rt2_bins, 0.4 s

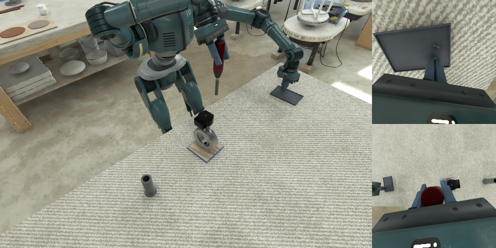R 500 -99 421, 49 8 -87, 17 -98 0, 35. L 491 423 15, 0 0 -100, -98 21 0, 4. Base. Camera 976 -605 836, -56 40 -73, 62 78 -5

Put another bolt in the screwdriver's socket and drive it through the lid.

0 128 128 128 128 128 128 254 128 128 130 128 128 128 247 128 128 128
